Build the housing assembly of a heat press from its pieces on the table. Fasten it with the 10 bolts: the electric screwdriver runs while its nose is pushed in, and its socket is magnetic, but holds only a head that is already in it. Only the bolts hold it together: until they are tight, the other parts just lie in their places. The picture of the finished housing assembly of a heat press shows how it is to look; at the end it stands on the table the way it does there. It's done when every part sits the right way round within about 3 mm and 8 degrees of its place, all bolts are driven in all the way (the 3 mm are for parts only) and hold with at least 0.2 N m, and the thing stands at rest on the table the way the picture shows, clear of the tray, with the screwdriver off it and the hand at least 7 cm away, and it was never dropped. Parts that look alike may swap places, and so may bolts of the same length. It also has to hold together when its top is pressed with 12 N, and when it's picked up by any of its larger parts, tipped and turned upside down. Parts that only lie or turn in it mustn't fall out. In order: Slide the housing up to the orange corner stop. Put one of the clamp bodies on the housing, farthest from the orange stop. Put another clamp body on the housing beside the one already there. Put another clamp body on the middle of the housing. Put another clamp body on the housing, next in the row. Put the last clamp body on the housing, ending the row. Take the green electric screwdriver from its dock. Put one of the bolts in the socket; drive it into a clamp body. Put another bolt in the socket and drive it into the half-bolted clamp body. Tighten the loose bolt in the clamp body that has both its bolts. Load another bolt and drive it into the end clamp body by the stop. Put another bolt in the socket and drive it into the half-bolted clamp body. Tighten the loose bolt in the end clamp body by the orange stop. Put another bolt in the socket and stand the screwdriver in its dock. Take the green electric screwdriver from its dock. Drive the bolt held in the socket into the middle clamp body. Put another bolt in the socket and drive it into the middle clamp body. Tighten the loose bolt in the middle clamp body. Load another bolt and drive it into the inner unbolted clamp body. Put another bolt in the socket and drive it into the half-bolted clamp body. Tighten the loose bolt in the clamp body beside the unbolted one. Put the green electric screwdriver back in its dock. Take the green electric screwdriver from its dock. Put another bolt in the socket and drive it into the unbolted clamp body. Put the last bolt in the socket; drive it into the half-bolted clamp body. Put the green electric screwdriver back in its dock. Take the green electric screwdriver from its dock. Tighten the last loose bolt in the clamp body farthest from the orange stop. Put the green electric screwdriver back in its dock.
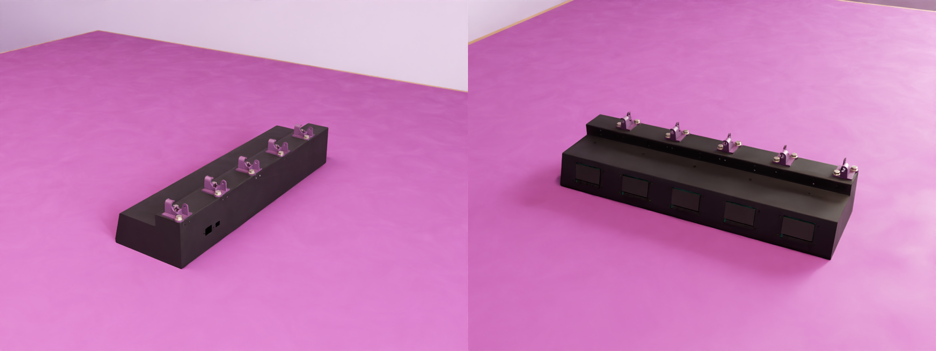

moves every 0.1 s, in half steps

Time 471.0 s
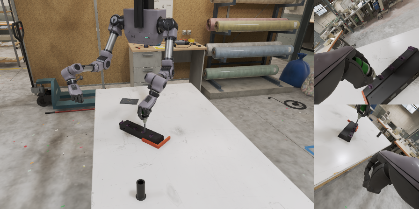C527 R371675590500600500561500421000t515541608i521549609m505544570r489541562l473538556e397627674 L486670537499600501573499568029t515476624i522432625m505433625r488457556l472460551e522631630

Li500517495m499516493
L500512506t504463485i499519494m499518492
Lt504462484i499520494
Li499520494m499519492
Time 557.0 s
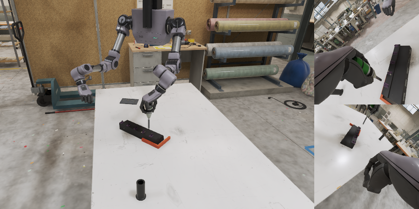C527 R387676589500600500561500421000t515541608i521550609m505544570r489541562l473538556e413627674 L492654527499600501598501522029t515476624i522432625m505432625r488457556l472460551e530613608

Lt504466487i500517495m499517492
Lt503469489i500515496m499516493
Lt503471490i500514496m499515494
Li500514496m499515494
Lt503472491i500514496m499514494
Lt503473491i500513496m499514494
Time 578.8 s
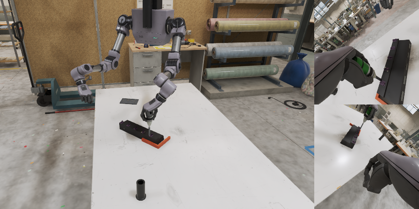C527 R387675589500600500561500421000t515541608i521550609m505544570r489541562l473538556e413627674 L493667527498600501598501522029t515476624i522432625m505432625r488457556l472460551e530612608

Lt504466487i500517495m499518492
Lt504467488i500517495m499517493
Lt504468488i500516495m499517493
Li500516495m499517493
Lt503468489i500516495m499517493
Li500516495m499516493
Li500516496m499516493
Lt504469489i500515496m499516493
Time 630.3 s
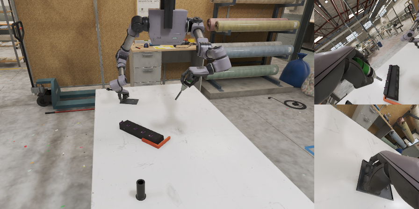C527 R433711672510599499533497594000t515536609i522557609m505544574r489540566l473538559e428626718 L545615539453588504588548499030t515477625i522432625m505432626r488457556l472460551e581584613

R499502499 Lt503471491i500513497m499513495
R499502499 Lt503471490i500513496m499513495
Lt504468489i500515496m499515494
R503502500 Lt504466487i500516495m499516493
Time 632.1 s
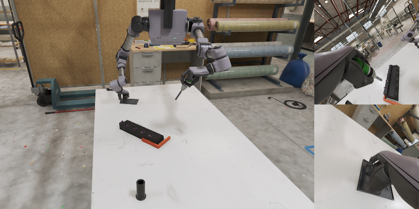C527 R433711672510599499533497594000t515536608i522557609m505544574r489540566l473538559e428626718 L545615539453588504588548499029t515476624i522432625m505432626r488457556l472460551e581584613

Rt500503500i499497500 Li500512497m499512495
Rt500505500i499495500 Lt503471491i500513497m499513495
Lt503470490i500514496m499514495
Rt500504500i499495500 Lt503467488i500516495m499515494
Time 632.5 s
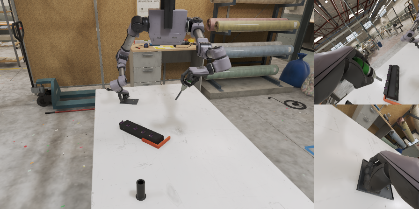C527 R433711672510599499533497594000t515540608i521553609m505544574r489540566l473538559e428627718 L545615539453588504588548499029t515476624i522432626m505432626r488457556l472460551e581584613

Rt500503500 Li500516495m499516494
Rt500500499i500499499 Li500516495m499516493
Rt501501498i500499498m500500498r500500497l500500498 Li500516495m499516493
Rt501503498i500497498m500500497 Li500516495m499516493
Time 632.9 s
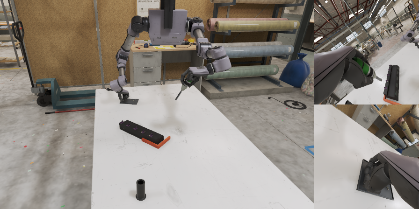C527 R433711672510599499533497594000t515540608i521552609m505544573r489540565l473538558e428627718 L545615539453588504588548499029t514476624i522432625m505432625r488457556l472460551e581584613

Rt501503499m500500497r500500497l500500497 Lt505466487i500516495m499516493
Rm500500497r500501497 Li500516495m499516493
Rm500500497l500501498 Li500516495m499516493
Li500516495m499516493
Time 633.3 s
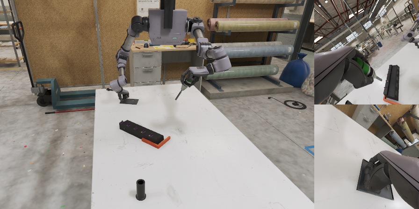C527 R433711672510599499533497594000t515540608i521551609m505544569r489541561l473538556e428627718 L545615539453588504588548499029t515476624i522432625m505433625r488457556l472460551e581584613

Rt501505499i500496498m500500498r500500499l500501499 Li500516495m499516493
R499496499r500500498l500500499 Lt504467488i500516496m499516494
R499492499t501504498m500500498 Lt504468489i500515496m499515494
R499488501l500500499 Lt504469489i500515496m499515494
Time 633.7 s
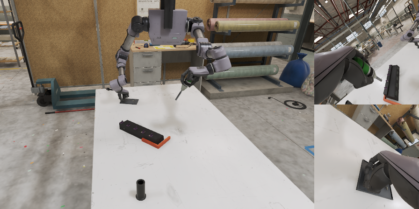C527 R433710672510599499533497594000t515541608i521552610m505544567r488541559l473538554e428626718 L545615539453588504588548499029t515476624i522432626m505432626r488457556l472460551e581584613

R499486501 Lt503471490i500514496m499514494
R500482500 Lt503472491i500513496m499513495
R500480497 Lt503473491i500513496m499513495
R501482499 Li500512496m499513495
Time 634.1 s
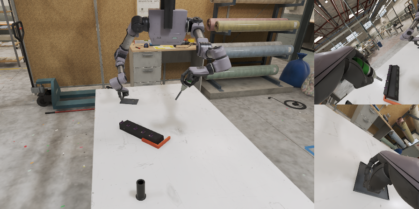C527 R433706672510599499533497594000t515541608i521551610m505544566r488541559l473539554e425624719 L545615539453588504588548499029t515476624i522432625m505432626r488457556l472460551e581584613

R501486499 Lt503474492i500512497m499513495
R501490499 Lt503470490i500514496m499514494
Lt504465487i500517495m499516493
R500498500 Li500517495m499517493
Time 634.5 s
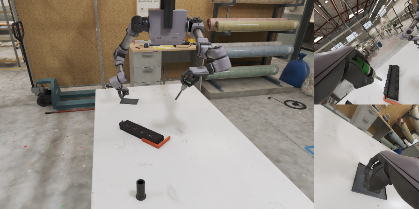C527 R433704672510599500533497594000t515541608i521551610m505544566r488541559l473539554e423623719 L545615539453588504588548499029t515476624i522432625m505432625r488457556l472460551e581584613

Li500517495m499517493
Ri500495497 Li500517495m499517493
Li500517495m499516493
Lt503466487i500516495m499516493
Li500516495m499516493
Li500516495m499516493
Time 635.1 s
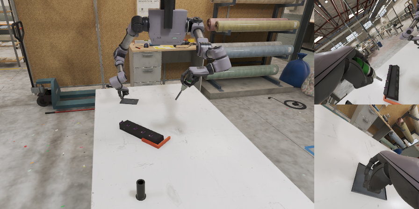C527 R433704672510599499533497594000t515540608i521551610m505544566r488541559l473539554e423623719 L545615539453588504588548499029t514476624i522432625m505432625r488457556l472460551e581584613

Lt504466487i500516495
Li500516495m499517493
Lt504467488i500516495m499516493
Lt504468488i500515495m499516493
Lt504468489i500515496m499515494
Li500515496m499515494
Lt504469489i500514496m499515494
Li500514496m499515494
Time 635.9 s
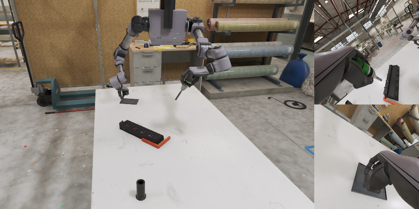C527 R433704672510599499533497594000t515540608i521551610m505544566r488541559l473539554e423623719 L545615539453588504588548499029t514476624i522432625m505432625r488457556l472460551e581584613

Lt504470490i500514496m499514494
Li500514496m499514494
Li500514496m499514494
Li500514496m499514495
R500492497 Li500514496m499514495
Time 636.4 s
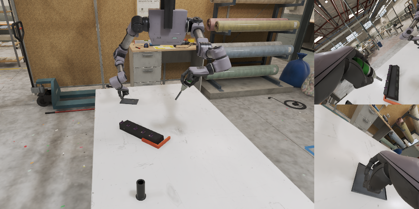C527 R433704672510599499533497594000t515540608i521551610m505544566r488541559l473539554e423623719 L545615539453588504588548499029t515476624i522432625m505432625r488457556l472460551e581584613

R501482496 Li500514496m499514495
R508474485499502499500 Li500514496m499514494
R517470472496506496500 Lt503471490i500513496m499514494
R529474453494510495500 Li500513496m499514494
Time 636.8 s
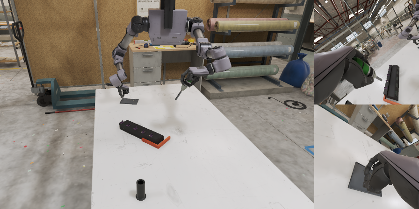C527 R435699669511599498535498594000t515540608i521551610m505544566r488541559l473539554e420621719 L545616539453588504588548499029t515476624i522432625m505432625r488457556l472460551e581584613

R542484436492516490500 Li500513496m499514494
R550490424492518488500t502504498 Lt504468489i500515496m499515494
R548492420491516486500 Lt504465487i500516495m499516493
R547492418489516488500 Li500517495m499517493
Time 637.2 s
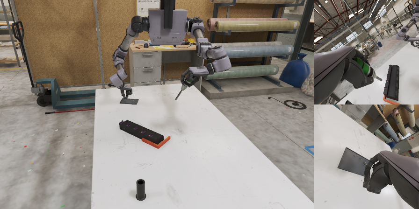C527 R445696653518598490546500589000t515540608i521551610m505544566r488541559l473539554e423626711 L545615539453588504588547499029t515476624i522432625m505432625r488457556l472460551e581584613

R548490420489516488500 Lt504466487i500516495m499516493
R551486419489516485500 Lt504467488i500516496m499516494
R548486422491514483500 Lt504468489i500515496m499515494
R547486424492514485500 Li500515496m499515494
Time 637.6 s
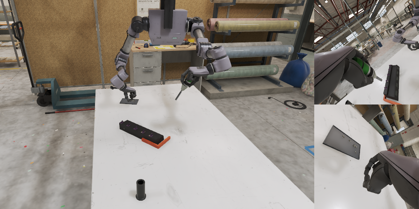C527 R456693635527594481556501583000t515540608i521551610m505544566r488541559l473539554e429632700 L545615539453588504588547499029t515476624i522432626m505432626r488457556l472460551e581584613

R548484422491514486500 Lt504469489i500515496m499515494
R547484421491512486500 Lt504470490i500514496m499514494
R548484422492510485500 Lt503471490i500514496m499514494
R550482424492510485500 Lt503472491i500513497m499514495
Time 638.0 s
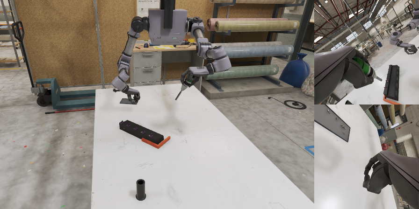C527 R466690618535590473563499577000t515540608i521551610m505544566r488541559l473539554e436636689 L545615539453588504588548499029t515476624i522432626m505432625r488457556l472460551e581584613

R551482422491510483500 Li500513497m499513495
R550482424492510485500 Lt503469489i500515496m499515494
R551478425492508485500 Lt503470490i500514496m499514494
R551474425492508485500 Lt503471490i500514496m499514494
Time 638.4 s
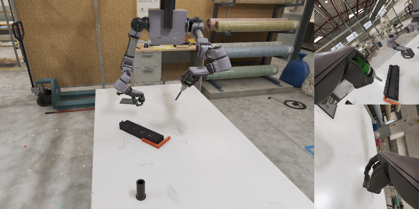C527 R478685601543583465568496573000t515540608i521551610m505544566r488541559l473539554e445638677 L545615539453588504588547499029t515476624i522432626m505432626r488457556l472460551e581584613

R551472425492508485500 Li500514496m499514494
R551470425492506485500 Li500514496m499514494
R550470427492506485500 Lt503470490i500514496m499515494
R553470426493506483500 Lt503469489i500515495m499515494
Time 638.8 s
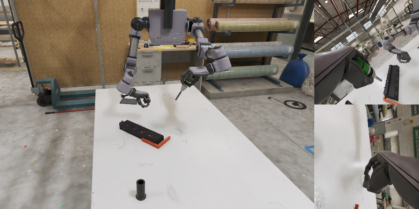C527 R489679585550576458571491570000t515540608i521551610m505544566r488541559l473539554e452637665 L545615539453588504588547499029t515476624i522432626m505432626r488457556l472460551e581584613

R556472426493504483500 Li500515495m499515494
R557472428492504485500 Li500514496m499515494
R557468428494502486500 Lt504468489i500515496m499515494
R554466431494502486500 Lt504466487i500516495m499516493
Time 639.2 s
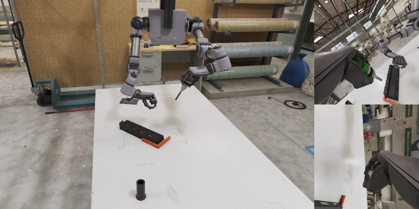C527 R502672569557568454571486569000t515540608i521551610m505544566r488541559l473539554e460634652 L545615539453588504588547499029t515476624i522432625m505432626r488457556l472460551e581584613

R554464431494502486500 Li500516495m499516493
R556464432495502485500 Li500516495m499516493
R553464432495500485500 Li500516495m499516493
R552462434495500488500 Li500516495m499516493
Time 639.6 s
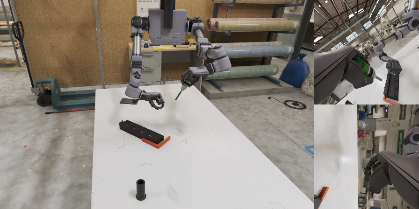C527 R514664554564559451570481569000t515540608i521551610m505544566r488541559l473539554e467626637 L545616539453588504588547499029t515476624i522432625m505432625r488457556l472460551e581584613

R553458438495500488500 Li500516495m499516493
R551458446495500490500 Li500516495m499516493
R543458458497500492500 Li500516495m499516493
R534462471497500494500 Lt504468489i500515496m499516494
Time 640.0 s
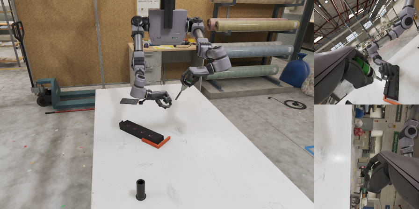C527 R525655543569552450568477570000t515540608i521551610m505544566r488541559l473539554e473615625 L545615539453588504588547499029t515476624i522432625m505432625r488457556l472460551e581584613

R528466484 Lt504469489i500515496m499515494
R521472492499500499500 Li500515496m499515494
R514478494 Lt503470490i500514496m499514494
R504488496 Lt503471490i500514496m499514494
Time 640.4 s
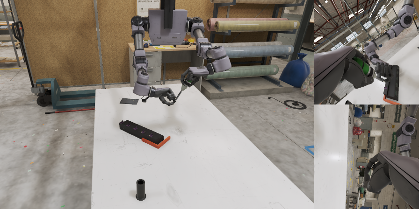C527 R530649540570551450567477570000t515540608i521551610m505544566r488541559l473539554e475613624 L545615539453588504588547499029t515476624i522432625m505432626r488457556l472460551e581584613

Lt503472491i500513497m499513495
Li500513496m499513495
Li500513496m499513495
Lt503473491i500513496m499513495
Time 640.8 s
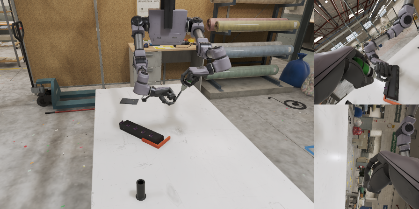C527 R530648540570551449567477570000t515540608i521551610m505544566r488541559l473539554e475613623 L545615539453588504588548499029t515476624i522432625m505432625r488457556l472460551e581584613

Lt503472491i500513497m499513495
Lt503468489i500515496m499515494
Lt504466487i500516495m499516493
Li500516495m499516493
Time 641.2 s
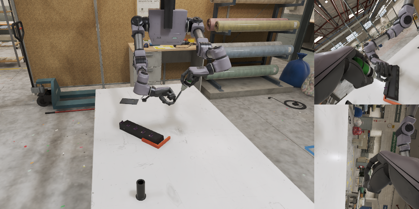C527 R530648540570551449567477570000t515540608i521551610m505544566r488541559l473539554e475613624 L545615539453588504588548499029t515476624i522432626m505432625r488457556l472460551e581584613

Li500516495m499516493
Li500516495m499516493
Li500516495m499516493
Li500516495m499516493
Li500516495m499516493
Lt503468488i500516495m499516493
Lt503469489i500515496m499515494
Li500515496m499515494
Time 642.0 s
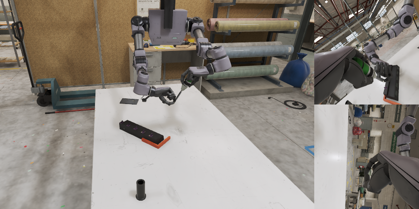C527 R530648540570551449567477570000t515540608i521551610m505544566r488541559l473539554e475613624 L545615539453588504588548499029t514476624i522432625m505432625r488457556l472460551e581584613

Li500515496m499515494
Lt504470490i500514496m499515494
Li500514496m499514494
Lt503471490i500514496m499514494
